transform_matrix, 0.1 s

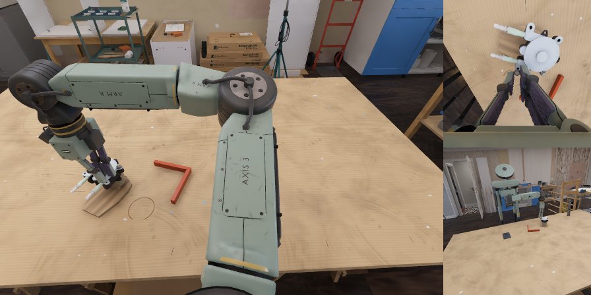R 608 285 127, -1 -7 -100, 99 -16 0, 11. Base. Camera 239 -3 554, 73 -3 -68, -4 -100 0
matrix: 0.160 0.987 -0.007 0.608 0.985 -0.160 -0.068 0.285 -0.069 0.004 -0.998 0.127; gripper: 0.011
base: 0.000 0.000 0.000

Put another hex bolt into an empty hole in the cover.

matrix: 0.161 0.987 0.001 0.608 0.984 -0.160 -0.077 0.285 -0.076 0.014 -0.997 0.126; gripper: 0.000
